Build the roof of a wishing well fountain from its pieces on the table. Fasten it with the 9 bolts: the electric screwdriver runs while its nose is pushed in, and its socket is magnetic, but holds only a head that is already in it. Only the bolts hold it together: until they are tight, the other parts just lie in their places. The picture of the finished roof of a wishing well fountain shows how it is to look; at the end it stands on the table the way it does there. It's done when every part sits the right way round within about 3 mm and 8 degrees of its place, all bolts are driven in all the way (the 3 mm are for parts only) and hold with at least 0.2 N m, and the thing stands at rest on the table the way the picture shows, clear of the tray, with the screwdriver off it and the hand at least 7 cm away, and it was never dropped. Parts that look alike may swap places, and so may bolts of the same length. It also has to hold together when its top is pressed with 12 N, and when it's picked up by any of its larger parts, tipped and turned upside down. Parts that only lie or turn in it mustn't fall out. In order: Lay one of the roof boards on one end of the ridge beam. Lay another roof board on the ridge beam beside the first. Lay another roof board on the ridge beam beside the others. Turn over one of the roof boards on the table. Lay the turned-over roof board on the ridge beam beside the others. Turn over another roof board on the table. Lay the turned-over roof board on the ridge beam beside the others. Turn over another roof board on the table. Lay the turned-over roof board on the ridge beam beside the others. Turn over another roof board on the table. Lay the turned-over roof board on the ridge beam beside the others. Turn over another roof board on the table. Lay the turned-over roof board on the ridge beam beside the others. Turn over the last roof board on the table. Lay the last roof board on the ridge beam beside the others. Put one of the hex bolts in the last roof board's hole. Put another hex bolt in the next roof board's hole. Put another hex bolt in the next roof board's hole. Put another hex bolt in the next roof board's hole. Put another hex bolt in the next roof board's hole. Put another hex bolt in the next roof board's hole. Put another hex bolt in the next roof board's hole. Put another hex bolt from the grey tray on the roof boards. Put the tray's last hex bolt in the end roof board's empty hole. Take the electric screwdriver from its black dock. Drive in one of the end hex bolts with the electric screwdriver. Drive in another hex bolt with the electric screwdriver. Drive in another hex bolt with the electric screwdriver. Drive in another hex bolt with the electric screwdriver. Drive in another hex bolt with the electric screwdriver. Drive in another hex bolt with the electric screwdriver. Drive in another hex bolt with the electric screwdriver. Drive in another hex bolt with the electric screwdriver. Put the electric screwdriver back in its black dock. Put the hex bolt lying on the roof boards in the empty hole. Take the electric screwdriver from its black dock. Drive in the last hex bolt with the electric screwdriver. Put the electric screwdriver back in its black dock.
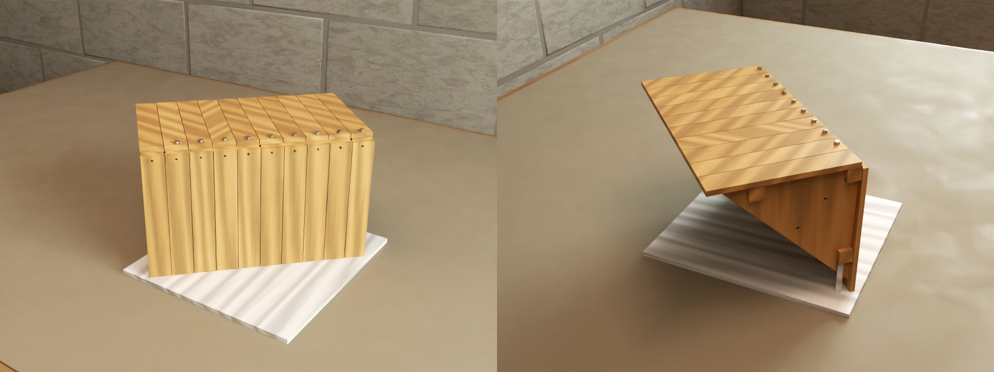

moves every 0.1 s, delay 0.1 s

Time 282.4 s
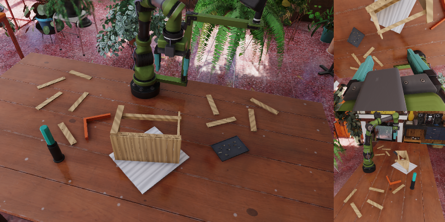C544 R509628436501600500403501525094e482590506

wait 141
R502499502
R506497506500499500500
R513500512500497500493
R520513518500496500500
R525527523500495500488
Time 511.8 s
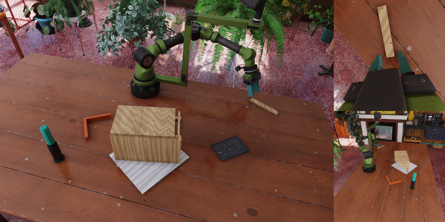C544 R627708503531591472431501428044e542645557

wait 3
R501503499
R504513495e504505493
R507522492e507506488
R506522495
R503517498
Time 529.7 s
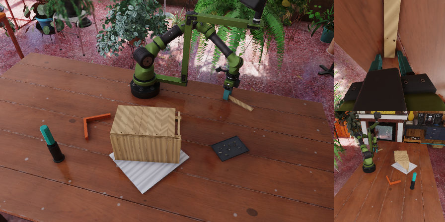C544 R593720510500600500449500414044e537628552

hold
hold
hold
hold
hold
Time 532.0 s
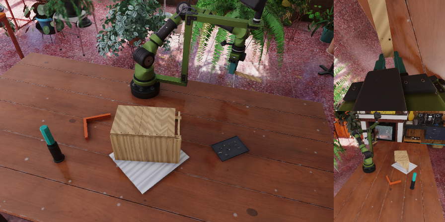C544 R595685530500600500447500415026e522615558

R473462524500503502500
R471462522499503502500
R469462521499503503500e466478499
R469463521499503503500
R469463520499502502500
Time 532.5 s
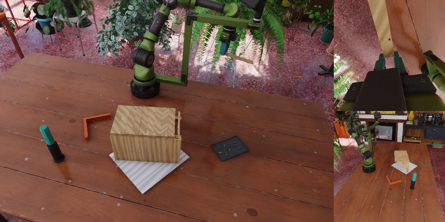C544 R579664542497600499443497418026e504603559

R468462519499502502500
R468461518499503502500
R469461517500504501500
R471460514500504499500
R474458511500504496500
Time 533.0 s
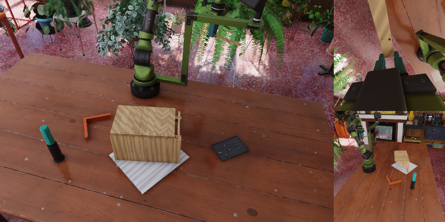C544 R562642551495600498438496421026e486595552

R476456507501505492500
R478454502501507489500e467494491
R481453497502508486500
R485452492504508482500
R490451485505508478500
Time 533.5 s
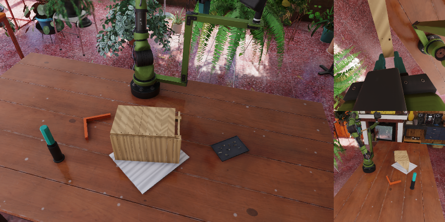C544 R550618552516599501430512430026e469593549

R493451479506509476500
R492454474507509477500
R489458471507509479500
R482465467507510485500
R475473464506510492500
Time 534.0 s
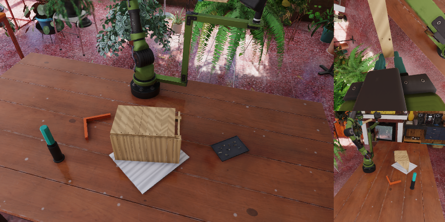C544 R545593538554584509432550446026e459596553

R469485462505509500500
R464496462503508508500
R460507463501508515500e500494486
R459516464500508520500e503495488
R462522465500508522500e504495487
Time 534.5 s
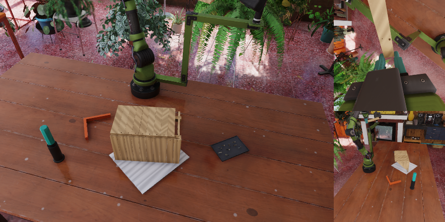C544 R525590515543590504417542462026e458594546

R468527465501508523500e507495488
R480534467503507521500
R493540469506507518500
R507542474507507514500
R518541479508506510500
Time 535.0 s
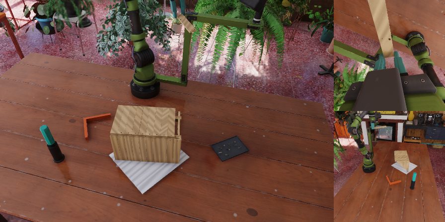C544 R518607499513599506404514475026e464591540

R526539484509505506500
R531538487510504503500
R534538490510504502500
R535538492510504501500
R535537492509504501500
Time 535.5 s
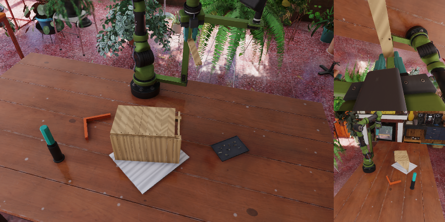C544 R535630492502597525401506486026e476588527

R535537492509504501500
R535538492510504501500
R536539493510504501500
R535540497509504502500
R533540503509503502500
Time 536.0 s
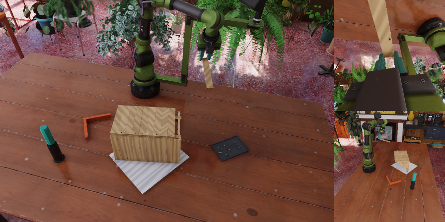C544 R552649489500591541400503494026e489591506

R530538513508503501500
R525536524506503500500
R517534535503501500500
R510531541501500500500e503500503
R505525540
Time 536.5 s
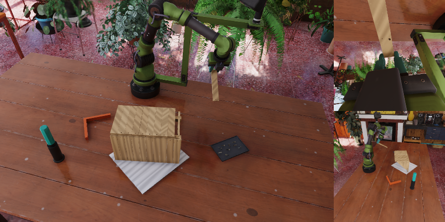C544 R564669501499586551400500497026e497594501

R503520534e498499503
R502515527
R501510518
R501505509
hold
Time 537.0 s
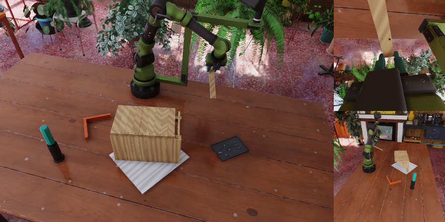C544 R564678516499586550400500498026e497594502

hold
hold
R500499500501500500500
R500498500508500500500
R500497499518500499507
R500496499527500499500
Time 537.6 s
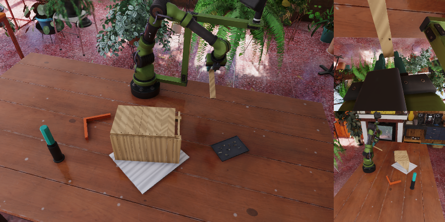C544 R565678516499582558400500498026e499596497

R500494500533500499508
R500495499536500499500
R500496498537500499500
R500499497538500499500
R501503494537500499500
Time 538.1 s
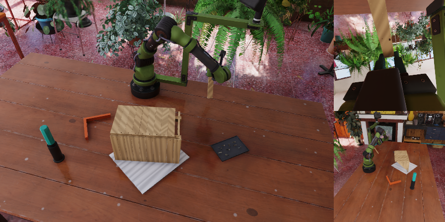C544 R565675515498531595400500498027e506614472

R500508485529500500500
R499511474520500500500
R499511468
R499511465501500500500
R499512464491500500500
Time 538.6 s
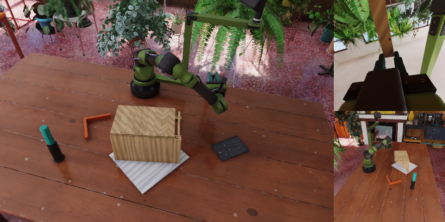C544 R565679503498492600400500498027e507637457

R498516464481500501500
R498520465472500501500
R498524467466500501500
R498527469462500501500
R499529472461500501500
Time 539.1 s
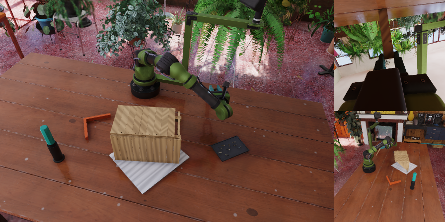C544 R565689484499535594400501498027e506628461

R499531476461500502500e501468523
R499532479460500502500
R500533482461500501500
R500534484461500501500
R500533488464500501500
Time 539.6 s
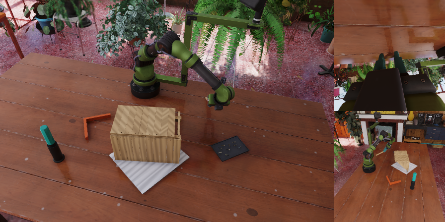C544 R565706472499588548400500498027e508613475

R499529492467500501500
R500522495474500500500e511490522
R501515497482499500514
R501508498490500500511
hold
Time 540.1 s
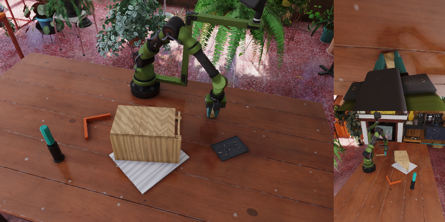C544 R565719469500600502400500498027e513608486

R500500500
hold
hold
R500499500e498501497
R500491503
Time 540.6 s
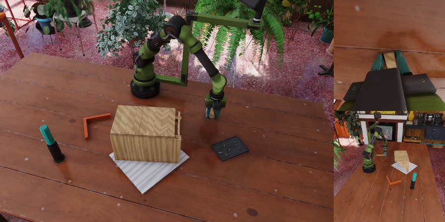C544 R565719469500600500400500498038e513608486

R500482508500500500503e488492502
R500480520e486490504
R499483531500500500505
R501487535e492490510
R502490534
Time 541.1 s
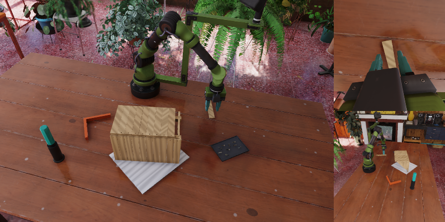C544 R565711479501600500400501498043e507602490

R501493526
R501496518
R500499509
R500500503500500500504
R500500501
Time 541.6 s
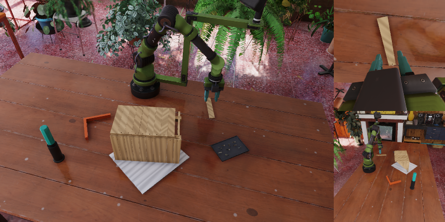C544 R565708489500600500400500498043e506600493

hold
hold
R500500500501500500497
hold
hold
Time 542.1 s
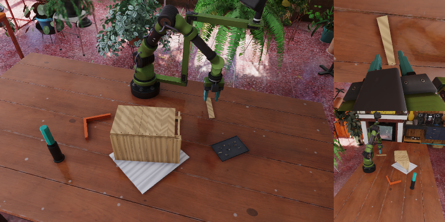C544 R565708489500600501400500498044e506600493

hold
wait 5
R500502500500500501503e500502496
R500509499e503506490
R501515497499500500495e505509487
R501519498
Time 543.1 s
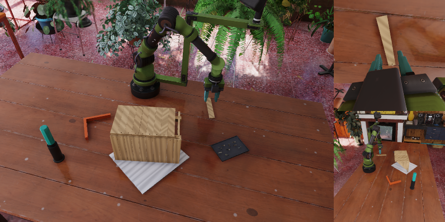C544 R565711489500600500400500499047e507603490

R500519498500500500491
R500516498
R501511499
R500506499
hold
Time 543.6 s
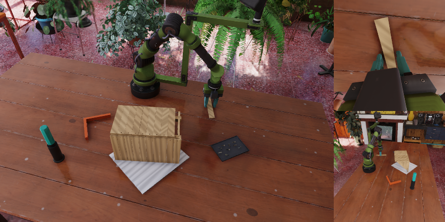C544 R565719488499600500400499499038e511606487

hold
R500499500500500500484
hold
hold
hold
R500500500500500500493
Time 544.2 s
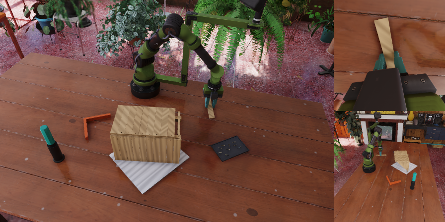C544 R565719488500600500400500499026e511606487

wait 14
R500493499
R500481496
R500469490
R500460482
R499455476
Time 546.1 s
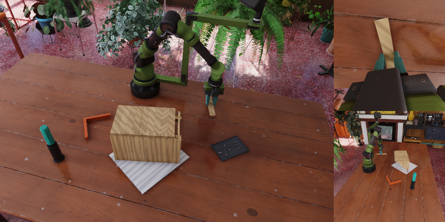C544 R565709485500600500400500498026e505602489

R498455472500499500500
R496456470500496500500
R493458469500490500500
R489461468500481500500
R485465466500472500500
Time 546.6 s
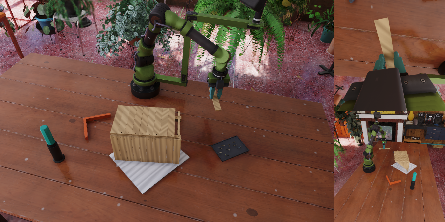C544 R564685469501600501401501487026e495597491

R481470468500465501500e484499494
R479476472500462501500
R478482476500461500500
R478486478500460500500
R478488479499460500500
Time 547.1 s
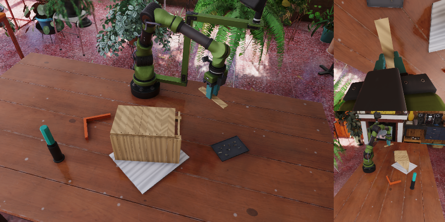C544 R554671453501600501430502429026e487596489

R478490480499460500500
R478492481500460500500
R478493480500461501500
R478494479500461501500
R478496480500461500500
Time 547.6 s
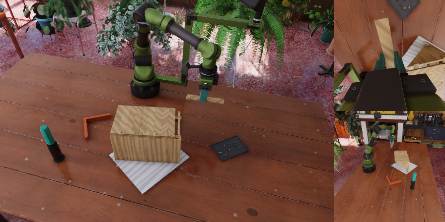C544 R541666440500600501504501400026e480597487

R477498479500460500500e485505490
R478500478500460500500
R478502478500461500500
R478504479499461500500
R478506480499461500500
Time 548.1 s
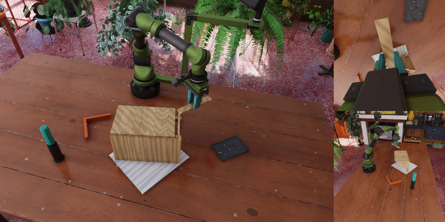C544 R531666429501600502565501424026e473600481

R477507478500461500500
R477508479500462500500
R479509482500465500500
R484510486499472500500
R490512490499482500500e491509491
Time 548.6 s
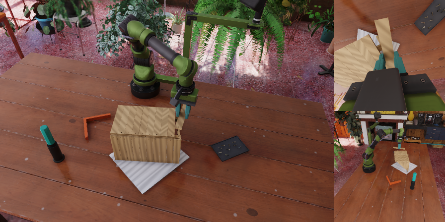C544 R520670418501600501598500482026e467605475

R495510495500490500500
R498505498
R500501499
hold
hold
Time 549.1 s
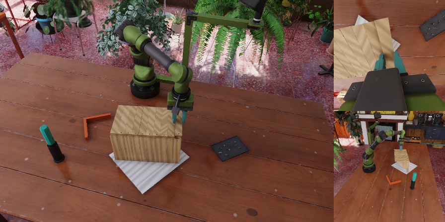C544 R518674416501600501600499495026e466607472

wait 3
R500501500
R500505500
R500509499
R499506499
R498502499
hold
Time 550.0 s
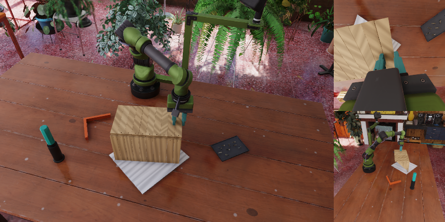C544 R518676415501600501600499495026e465607472

hold
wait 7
R500500501
hold
R500500500500500500515
R500500500500500500505
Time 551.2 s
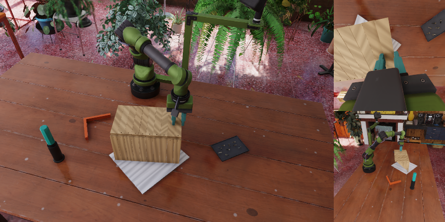C544 R518676415501600501600499495026e465607472

hold
hold
hold
hold
R500499500500500500507
R500493500
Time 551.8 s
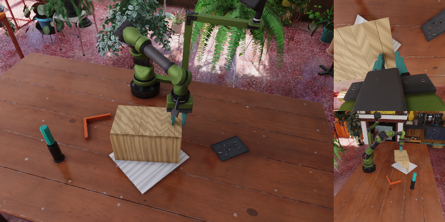C544 R518676416501600501600499495031e465607472

R500487500500500500513
R501483500
R501483500
R501489500
hold
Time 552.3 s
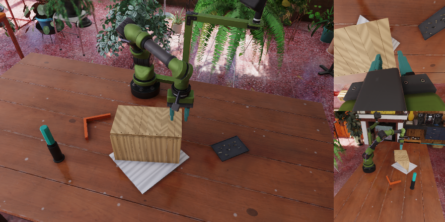C544 R518669416501600501600499495044e467605474

hold
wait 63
R500499500
R505493500499499500500
R512487501499498500497
R525492502498495500507
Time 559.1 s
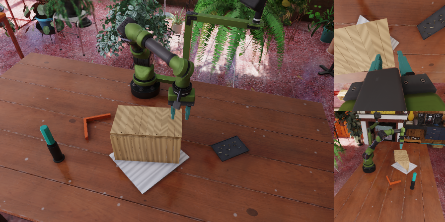C544 R520666416501600500600499497044e468605474

R538502502496493499505
R545511503495491498500
R546517504495491498500
R546521504495491499500
R544524504495491499506e519514485
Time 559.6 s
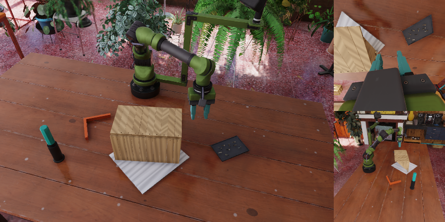C544 R543672419503600493599498512039e479609469

R542527503495491498500
R540531502495491498500
R537533502495491499500
R534534503494491499500
R532534503494491499500
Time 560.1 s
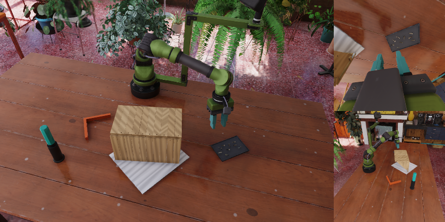C544 R564689421507598484596498529037e491618463

R529533501495491500500
R526531501496492500500
R523528501496494500500
R517523501497496500500
R510518500498497499500e506512495
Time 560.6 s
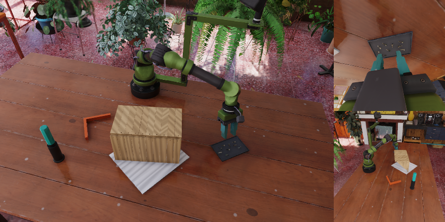C544 R577705423510597478591500541037e501626460

R504510500
hold
hold
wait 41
R500501500
R501508502
